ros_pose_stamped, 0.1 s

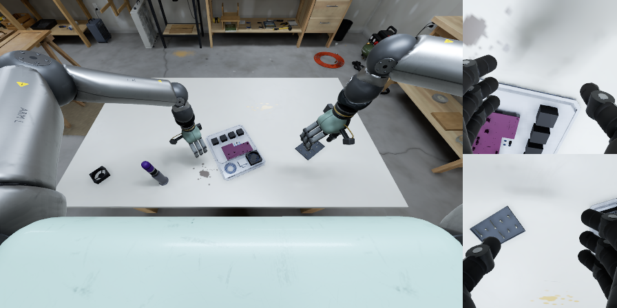R 457 -333 269, 0 0 -100, -19 98 0, 80, tips 0 -49 145, 23 48 147, 0 48 147, -23 48 146. L 540 177 105, 0 0 -100, 82 57 0, 83, tips 0 51 145, 23 -49 147, 0 -50 146, -23 -50 147. Base. Head 0 60. Camera 122 -2 756, 50 0 -87, 0 -100 0
right_pose: {position: {x: 0.4573, y: -0.3333, z: 0.2686}, orientation: {x: 0.093, y: -0.996, z: 0.001, w: 0.002}}
right_gripper: {position: 0.0795}
right_thumb: {thumb_x: 0.0000, thumb_y: -0.0495, thumb_z: 0.1449}
right_index: {index_x: 0.0230, index_y: 0.0478, index_z: 0.1468}
right_middle: {middle_x: 0.0000, middle_y: 0.0477, middle_z: 0.1468}
right_ring: {ring_x: -0.0230, ring_y: 0.0476, ring_z: 0.1464}
left_pose: {position: {x: 0.5401, y: 0.1768, z: 0.1050}, orientation: {x: 0.462, y: 0.887, z: -0.002, w: 0.001}}
left_gripper: {position: 0.0827}
left_thumb: {thumb_x: 0.0000, thumb_y: 0.0508, thumb_z: 0.1449}
left_index: {index_x: 0.0230, index_y: -0.0494, index_z: 0.1466}
left_middle: {middle_x: 0.0000, middle_y: -0.0496, middle_z: 0.1464}
left_ring: {ring_x: -0.0230, ring_y: -0.0496, ring_z: 0.1467}
base: {forward: 0.0000, left: 0.0000, turn_left: 0.000}
head: {pan: -0.002, tilt: 1.049}

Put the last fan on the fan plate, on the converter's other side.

right_pose: {position: {x: 0.4575, y: -0.3327, z: 0.2687}, orientation: {x: 0.093, y: -0.996, z: 0.001, w: 0.002}}
right_gripper: {position: 0.0804}
right_thumb: {thumb_x: 0.0000, thumb_y: -0.0500, thumb_z: 0.1448}
left_pose: {position: {x: 0.5533, y: 0.2284, z: 0.1042}, orientation: {x: 0.391, y: 0.920, z: -0.002, w: 0.001}}
left_gripper: {position: 0.0835}
left_thumb: {thumb_x: 0.0000, thumb_y: 0.0514, thumb_z: 0.1448}
left_index: {index_x: 0.0230, index_y: -0.0498, index_z: 0.1466}
left_middle: {middle_x: 0.0000, middle_y: -0.0495, middle_z: 0.1464}
left_ring: {ring_x: -0.0230, ring_y: -0.0504, ring_z: 0.1466}
base: {forward: 0.0000, left: 0.0001, turn_left: 0.000}
